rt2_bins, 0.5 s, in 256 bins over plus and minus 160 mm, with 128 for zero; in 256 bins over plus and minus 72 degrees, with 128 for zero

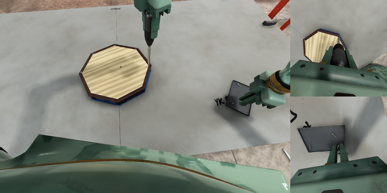R 413 -352 48, 0 9 -100, -98 20 2, 10. L 539 42 222, 0 0 -100, -76 -65 0, 36. Base. Camera 172 8 487, 43 6 -90, 14 -99 0

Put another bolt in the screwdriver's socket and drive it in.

0 124 113 121 121 127 155 232 128 128 128 128 128 128 221 128 128 128
